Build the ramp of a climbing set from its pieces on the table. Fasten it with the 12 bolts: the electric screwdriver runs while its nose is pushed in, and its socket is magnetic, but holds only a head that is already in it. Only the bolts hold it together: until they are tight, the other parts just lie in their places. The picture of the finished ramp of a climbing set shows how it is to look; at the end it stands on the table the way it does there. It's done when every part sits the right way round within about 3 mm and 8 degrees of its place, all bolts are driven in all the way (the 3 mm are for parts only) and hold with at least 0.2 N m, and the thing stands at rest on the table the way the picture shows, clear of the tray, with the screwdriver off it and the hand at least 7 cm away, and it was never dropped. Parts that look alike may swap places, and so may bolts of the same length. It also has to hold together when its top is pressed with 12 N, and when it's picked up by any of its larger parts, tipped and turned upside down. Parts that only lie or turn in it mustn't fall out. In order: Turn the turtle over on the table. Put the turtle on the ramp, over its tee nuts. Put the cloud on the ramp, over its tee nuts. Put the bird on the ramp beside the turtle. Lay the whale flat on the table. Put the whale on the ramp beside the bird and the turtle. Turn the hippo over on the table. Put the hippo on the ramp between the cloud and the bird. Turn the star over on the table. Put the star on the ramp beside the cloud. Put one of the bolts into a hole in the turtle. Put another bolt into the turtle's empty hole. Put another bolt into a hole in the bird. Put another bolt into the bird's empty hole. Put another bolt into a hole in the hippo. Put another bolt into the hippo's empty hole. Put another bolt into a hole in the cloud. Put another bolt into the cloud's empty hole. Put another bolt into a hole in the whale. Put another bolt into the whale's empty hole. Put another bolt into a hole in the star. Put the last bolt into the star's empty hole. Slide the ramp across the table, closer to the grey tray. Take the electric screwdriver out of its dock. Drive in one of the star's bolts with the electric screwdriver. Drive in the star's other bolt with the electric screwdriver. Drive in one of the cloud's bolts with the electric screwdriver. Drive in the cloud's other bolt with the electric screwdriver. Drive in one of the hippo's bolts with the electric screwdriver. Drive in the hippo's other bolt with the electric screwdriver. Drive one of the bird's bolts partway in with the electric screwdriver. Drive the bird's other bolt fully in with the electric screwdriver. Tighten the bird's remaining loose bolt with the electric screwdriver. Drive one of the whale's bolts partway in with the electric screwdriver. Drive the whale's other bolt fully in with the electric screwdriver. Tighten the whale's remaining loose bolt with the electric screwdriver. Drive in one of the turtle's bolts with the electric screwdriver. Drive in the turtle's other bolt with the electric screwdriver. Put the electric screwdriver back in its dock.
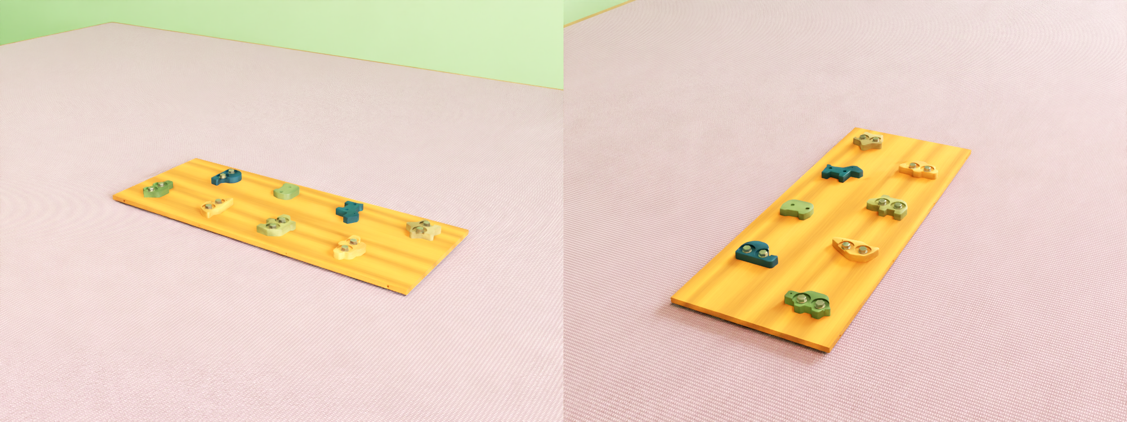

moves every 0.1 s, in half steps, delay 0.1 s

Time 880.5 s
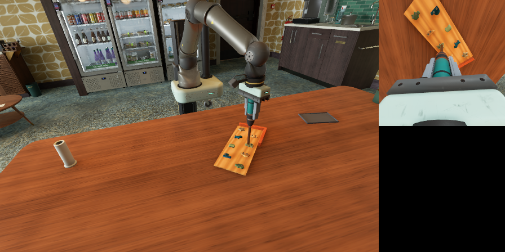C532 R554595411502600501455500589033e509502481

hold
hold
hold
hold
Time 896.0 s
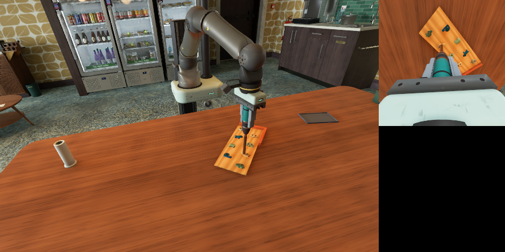C532 R546594396502600501463500593033e508511475

hold
hold
hold
hold
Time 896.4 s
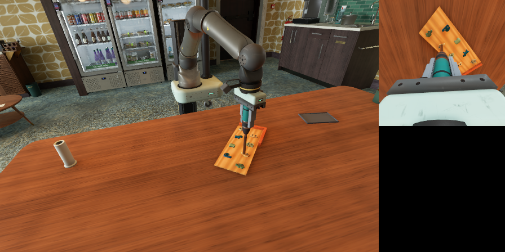C532 R546594396502600501463500593033e508511474

hold
hold
hold
hold
hold
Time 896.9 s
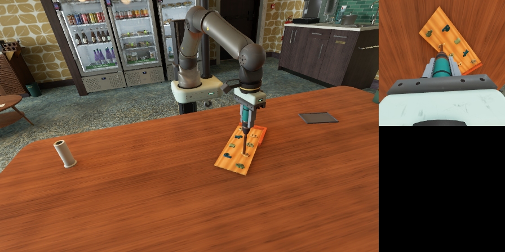C532 R546594396502600501463500593033e508511474

hold
hold
hold
hold
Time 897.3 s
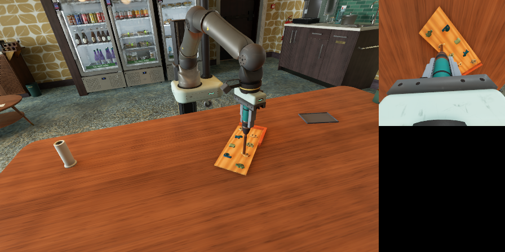C532 R546594396502600501463500593033e508511474

hold
hold
hold
hold
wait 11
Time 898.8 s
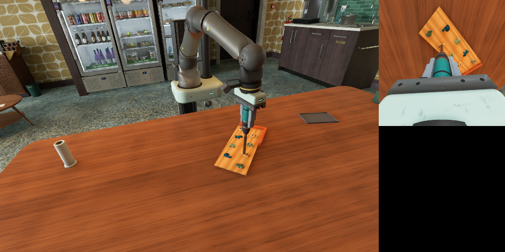C532 R546594396502600501463500593033e508511475

hold
hold
hold
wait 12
R505502504497502502500
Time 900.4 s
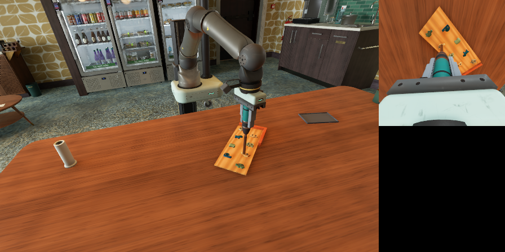C532 R546594396502600501463500593033e508511475

R509502511491502505500
R514504520483502510500
R516506528476500514500
R519506533472500516500
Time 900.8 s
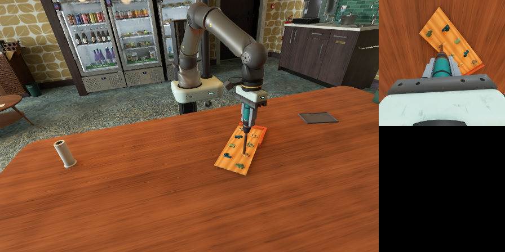C532 R547594397499600496464503593033e511506479

R517510534472500516500
R516512532474500515500
R518512531474500515500
R515506526483500510500
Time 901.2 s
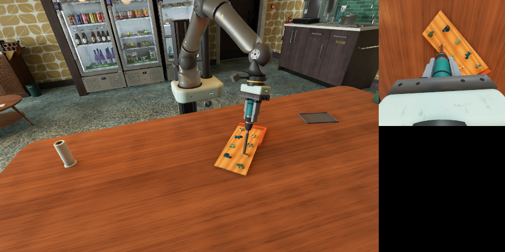C532 R551596405487596474463519591033e519497491

R509492516492502502500
R501482502499520491500
R493484488501546478500
R485492479501568469500
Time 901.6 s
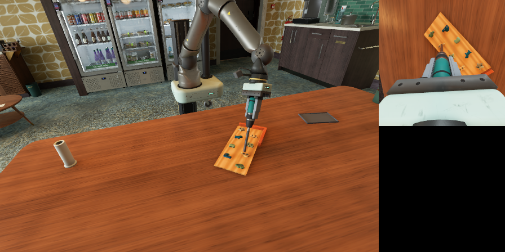C532 R554595409481592464468528590033e523494496

R482492473503580466500
R484492472504584467500
R480494470505584469500
R478492471506586471500
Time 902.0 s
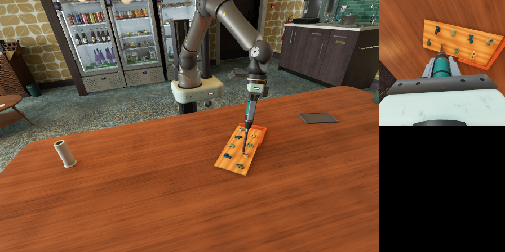C532 R550594403487596476529527592033e522498491

R478494471508588474500
R481494472510588478500
R484490472511588480500
R483490475512578484500
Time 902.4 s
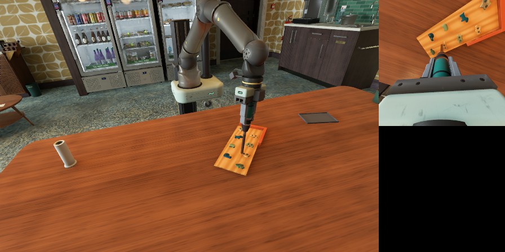C532 R546593398494599487579513560033e520504484

R486494480510560490500
R493496488506538494500
R497496495501516497500
hold
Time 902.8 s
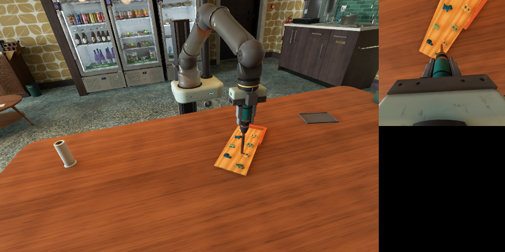C532 R543591393500600497600500509033e520510479

hold
hold
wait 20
R502500499502500499500
R506500494507504492500
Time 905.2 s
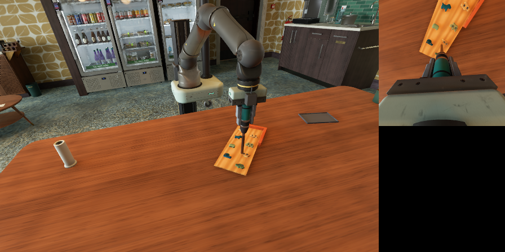C532 R543591393501600497600499508033e519509479

R511502491512506484500
R511506491511504487500
R509510495507502492500
R503508498
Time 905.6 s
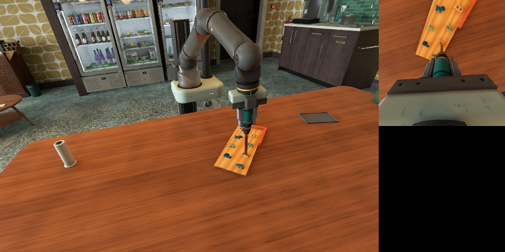C532 R545592391509600504599491505033e517514474

R499504498
R499500498500494500500
R499500498499488498500
R497500499499484498500
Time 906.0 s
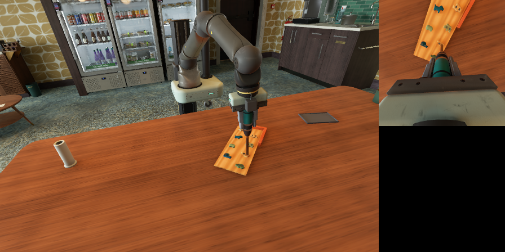C532 R545593391510599505599490506033e517516473

R497500499497476499500
R499500498496452498500
R497500499494430497500
R498500501493422495500
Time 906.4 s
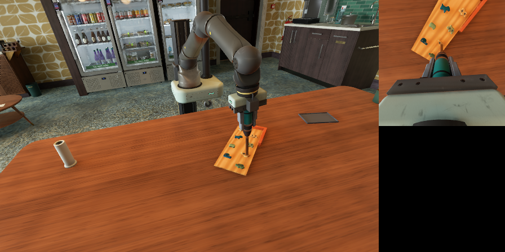C532 R545593390511599505595488529033e515516472

R498500501493418495500
R500498500493418495500
R500496500492418493500
R500498500492418493500
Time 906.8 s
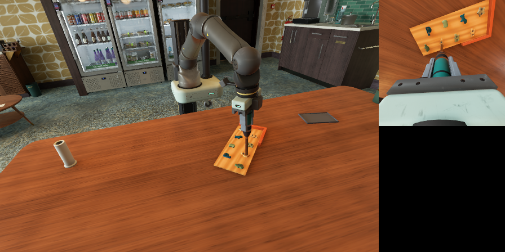C532 R545594390512599507560487579033e511517471

R500498500492418493500
R500498500492416493500
R500498500492420493500
R503498501493432495500
